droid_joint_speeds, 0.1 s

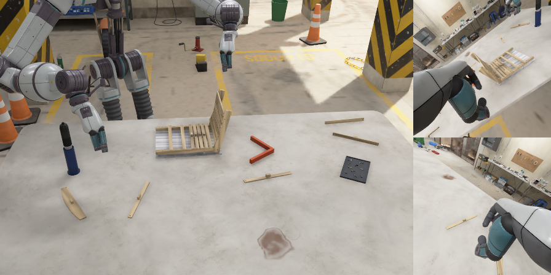R joints 11 48 -3 112 34 -69 40, 612 -435 170, 7 14 -99, 95 -30 3, 15, tips 24 33 133, 26 83 135, 9 54 93. L joints 13 55 -11 132 58 -71 2, 481 253 236, 0 0 -100, -77 64 0, 15, tips 24 -33 133, 26 -82 135, 9 -55 93. Torso joints 560. Base. Camera 1740 -898 966, -65 54 -54, 64 77 0

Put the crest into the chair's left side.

[-0.11, 0.22, 0.03, -0.50, 0.40, 0.52, -0.48, 0.88, 0.000, 0.000, 0.000, 0.000, 0.000, 0.000, 0.000, 0.000, 0.000, 0.00, -0.01, -0.02, -0.01, -0.01, 0.00, 0.00, 0.88, 0.000, 0.000, 0.000, 0.000, 0.000, 0.000, 0.000, 0.000, 0.000, 0.003, 0.000, 0.000, 0.00]
